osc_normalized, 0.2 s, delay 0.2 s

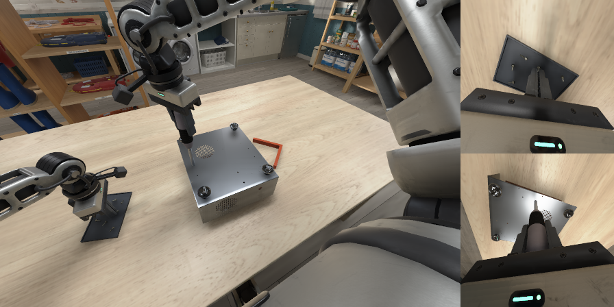R 466 -94 251, 7 -12 -99, 89 46 0, 31. L 484 180 15, 0 0 -100, -100 7 0, 2. Base. Head -27 45. Camera 111 -38 499, 63 -33 -71, -46 -89 0

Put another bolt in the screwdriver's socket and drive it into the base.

[0.000, 0.000, 0.000, 0.000, 0.000, 0.000, 0.99, -0.003, -0.001, 0.059, 0.000, 0.000, 0.000, 1.00, 0.000, 0.000, 0.000, 0.000, 0.000]
